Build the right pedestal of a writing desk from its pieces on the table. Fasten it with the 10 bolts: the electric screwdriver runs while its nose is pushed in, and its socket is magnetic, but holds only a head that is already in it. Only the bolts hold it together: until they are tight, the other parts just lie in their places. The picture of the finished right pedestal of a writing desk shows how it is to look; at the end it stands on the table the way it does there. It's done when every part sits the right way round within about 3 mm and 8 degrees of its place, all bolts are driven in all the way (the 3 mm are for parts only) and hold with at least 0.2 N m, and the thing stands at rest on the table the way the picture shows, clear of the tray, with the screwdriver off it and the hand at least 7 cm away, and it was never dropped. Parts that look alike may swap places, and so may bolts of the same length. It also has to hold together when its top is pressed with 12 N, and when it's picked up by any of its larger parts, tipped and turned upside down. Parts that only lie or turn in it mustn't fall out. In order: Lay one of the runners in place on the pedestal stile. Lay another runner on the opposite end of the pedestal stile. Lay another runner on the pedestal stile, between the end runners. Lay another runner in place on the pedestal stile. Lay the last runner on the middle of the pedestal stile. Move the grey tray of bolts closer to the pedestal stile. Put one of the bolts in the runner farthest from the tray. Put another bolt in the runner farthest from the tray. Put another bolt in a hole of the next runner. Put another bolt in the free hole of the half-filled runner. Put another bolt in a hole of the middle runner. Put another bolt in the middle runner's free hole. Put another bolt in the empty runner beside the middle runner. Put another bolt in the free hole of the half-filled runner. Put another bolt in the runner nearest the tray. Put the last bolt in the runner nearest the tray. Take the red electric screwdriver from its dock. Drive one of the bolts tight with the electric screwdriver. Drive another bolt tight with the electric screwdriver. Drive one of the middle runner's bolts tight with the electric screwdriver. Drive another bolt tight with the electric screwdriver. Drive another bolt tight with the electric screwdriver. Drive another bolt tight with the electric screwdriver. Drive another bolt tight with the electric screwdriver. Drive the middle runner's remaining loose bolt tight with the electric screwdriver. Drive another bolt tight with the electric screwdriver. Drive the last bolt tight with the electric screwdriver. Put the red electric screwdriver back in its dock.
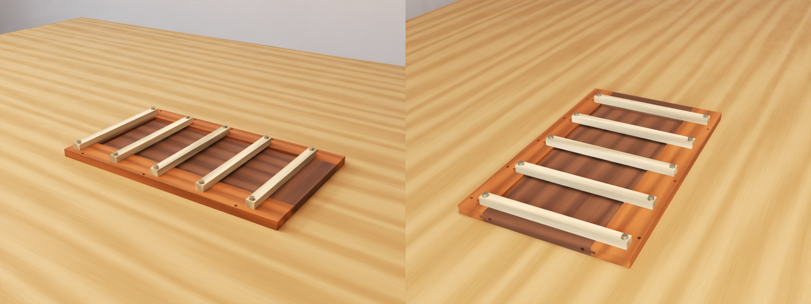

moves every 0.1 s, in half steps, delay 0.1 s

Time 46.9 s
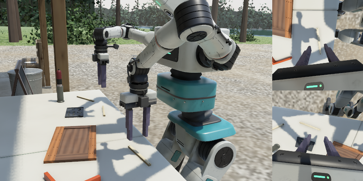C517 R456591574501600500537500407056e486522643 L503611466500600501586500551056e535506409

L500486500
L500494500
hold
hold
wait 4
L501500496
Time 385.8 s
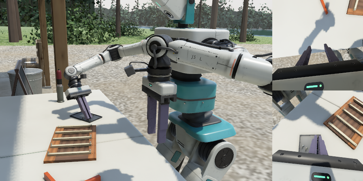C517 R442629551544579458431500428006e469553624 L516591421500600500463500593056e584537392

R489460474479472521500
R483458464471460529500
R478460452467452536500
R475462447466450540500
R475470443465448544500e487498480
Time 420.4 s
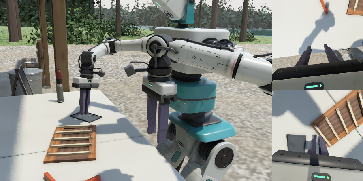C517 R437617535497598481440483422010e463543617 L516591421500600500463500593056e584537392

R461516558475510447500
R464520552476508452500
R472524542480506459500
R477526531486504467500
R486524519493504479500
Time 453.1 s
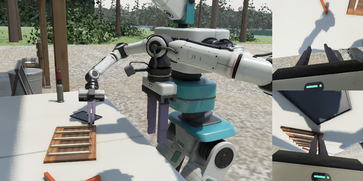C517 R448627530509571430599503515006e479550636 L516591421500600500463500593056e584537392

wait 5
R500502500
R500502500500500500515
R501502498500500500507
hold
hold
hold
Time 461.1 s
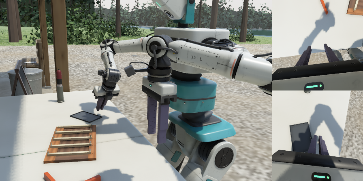C517 R451624577467580551584500555010e461544612 L517591421500600500463500593056e584537392

hold
hold
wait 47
R500502500499500498500
R498504499496496493500
R495504496491492487500
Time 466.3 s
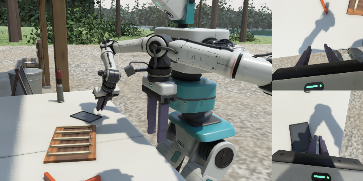C517 R451625576469581550583498555010e461545612 L516591421500600500463500593056e584537392

R492506492483488481500
R491508489476482475500
R489510488469476468500
R488510484466474465500
R488510484466474467500
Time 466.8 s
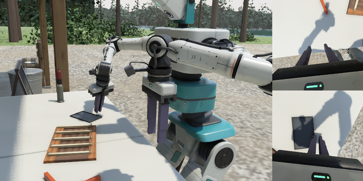C517 R449627574483595527572493569010e468541625 L516591421500600500463500593056e584537392

R489510487468476474500
R493510490474480480500
R496510493481486486500
R497510495490492493500
R497508497494496498500
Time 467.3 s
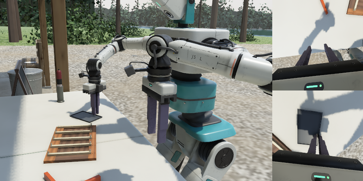C517 R447630570500600502558498582010e476539635 L516591421500600500463500593056e584537392

R497506497e497494497
R497502497500500500500
R495500495
R497500495
R496500493
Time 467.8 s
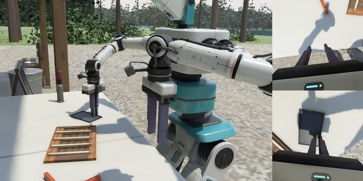C517 R446631569501600500556500583010e475539634 L516591421500600500463500593056e584537392

R494500492
R496500493
R496500493
R495500495
R497500495
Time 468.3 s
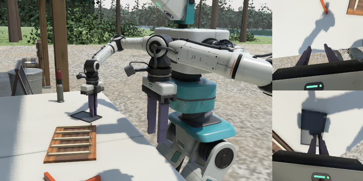C517 R444631567501600500557500582010e473539632 L516591421500600500463500593056e584537392

hold
R499500498
hold
hold
hold
hold
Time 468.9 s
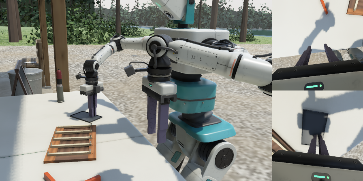C517 R444631566501600500557500582010e473539632 L516591421500600500463500593056e584537392

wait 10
R500498500502502501503
R501492502504504501500
R503486503508508502500
R507482506517520505500
R512480510528532512500
R517480513536544519500
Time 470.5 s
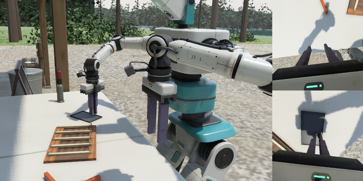C517 R445628567499600507563495577013e471538630 L516591421500600500463500593056e584537392

R521482514541550524500
R521486514544552529500
R521490514541548530500
R515496513534538528500
R512502510523526523500e481504443
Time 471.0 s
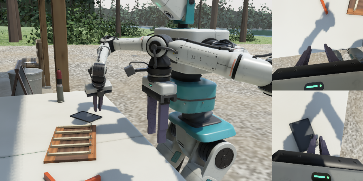C517 R450624571488588547592492539013e460540611 L516591421500600500463500593056e584537392

R507506506513514514500 Le500496500
R503508503505506505500e493494479
R503506503502504501500
R499498498
hold
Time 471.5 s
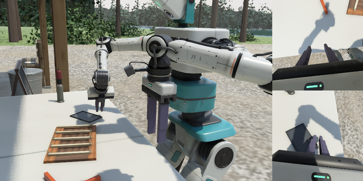C517 R452624573485580559597499525013e457540602 L516591421500600500463500593056e584536392

hold
hold
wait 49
R494502498500498500500
R488502497
R481504495500498500500
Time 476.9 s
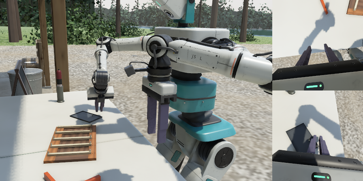C517 R451625573485580559597499526013e457540602 L516591421500600500463500593056e584536392

R472506490500496500500
R468510489500494500500
R470512489
R479514494499498502500
R488514497499498502500
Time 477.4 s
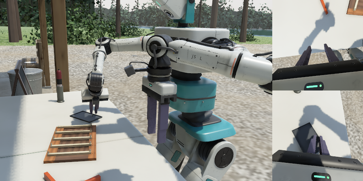C517 R444627570484580558596499529013e456541599 L516591421500600500463500593056e584536392

R494514498500498500500
R497512497
R501508498
R500506500
hold
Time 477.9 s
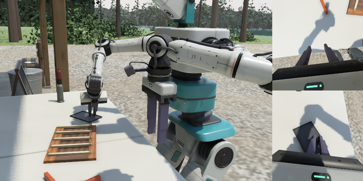C517 R442630570483579558596499529013e456542598 L516591421500600500463500593056e584536392

hold
R502504501498500499487
hold
hold
hold
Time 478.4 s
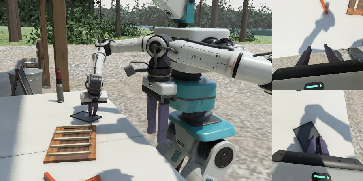C517 R442630570483580558596500530006e456542598 L517591421500600500463500593056e584536392

hold
hold
hold
hold
R501504502
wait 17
R501498502
R500488500498500499500
R491472489488500497500
R484458477476502495500
R474454459459504492500
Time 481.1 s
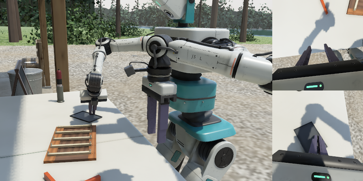C517 R442627569483582554595500530006e456541601 L516591421500600500463500593056e584536392

R464454444445504489500e524468569
R454462429433504485500 Le498504499
R445472416428506484500e527500558
R440486410426506483500
R437496407426506483500
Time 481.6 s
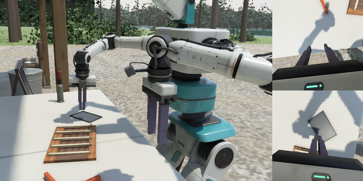C517 R431616552496600505597503524006e462536617 L517591421500600500463500593056e584537392

R438510410426506483500
R439518416428506484500
R449526431438506484500
R461530447451506488500
R474528466469504493500
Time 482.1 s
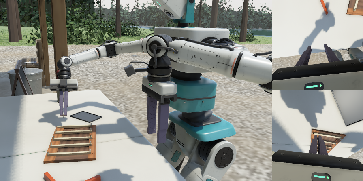C517 R414618529510581443598500518006e464549616 L516591421500600500463500593056e585536392

R488522482485502496500
R498514491494500498500
R501508496498500499500
hold
hold
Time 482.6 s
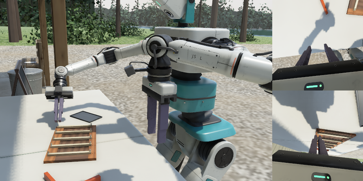C517 R411622524511571430599500516006e463556612 L516591421500600500463500593056e585536392

R502500501
hold
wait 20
R500504500499500502500
R499506502
R499508502499500504500
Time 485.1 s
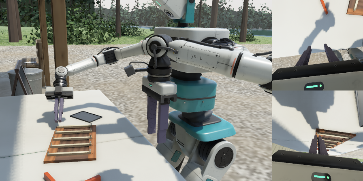C517 R411623524511571430599500516006e464556612 L516591421500600500463500593056e585536392

R499510502501500504500
R501512502e499496502
R501510502499500502500
R498508499
R500508500
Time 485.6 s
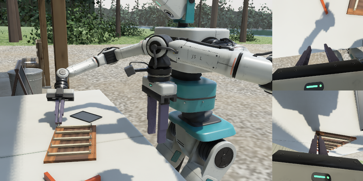C517 R411625524509571430599503516006e464556613 L516591421500600500463500593056e585536392

R500506500
R500506500
hold
hold
hold
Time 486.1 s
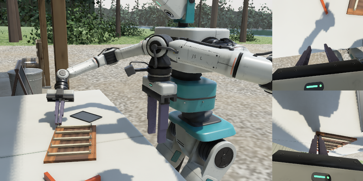C517 R411626524509570430599503516006e464557612 L517591421500600500463500593056e585536392

R499504502
hold
hold
hold
hold
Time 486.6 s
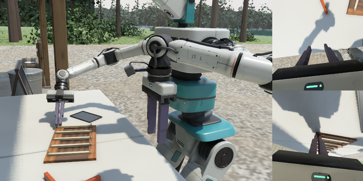C517 R411627524509571430599503516006e464557612 L516591421500600500463500593056e585536392

R500502500
R500502500500500500514
R500502500500500500508
hold
hold
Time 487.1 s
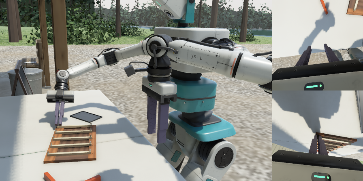C517 R411627524509571430599503516006e464557612 L516591421500600500463500593056e584536392

hold
hold
hold
hold
hold
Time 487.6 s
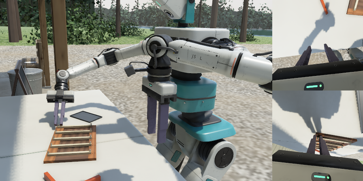C517 R411627524509571430599503516014e464557612 L516591421500600500463500593056e584536392

hold
hold
hold
hold
hold
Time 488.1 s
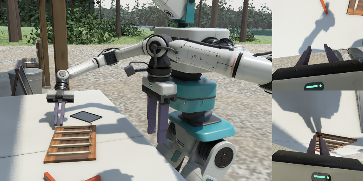C517 R411627524509571430599503516014e464557612 L516591421500600500463500593056e585536392

hold
hold
hold
hold
hold
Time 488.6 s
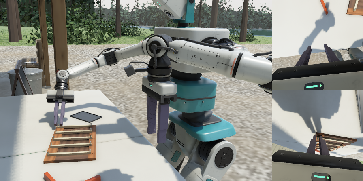C517 R411627524509571430599503516014e464557612 L516591421500600500463500593056e585536392

hold
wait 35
R500498500 L496500499500500500514
R499494502 L486496498
R500490506 L470494496
R501482511502502499500 L452490495
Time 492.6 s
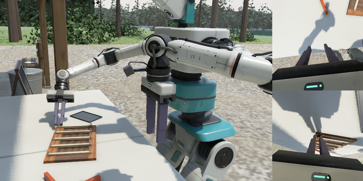C517 R411627524509571430599503516014e464557612 L515590421500600500463500593056e583536391

R508476517505504495500 L436486492
R518470526511510491500 L422482490
R527466537516518486500 L413480490
R539466546522528481500 L412480489
R550466552525534476500 L412480488
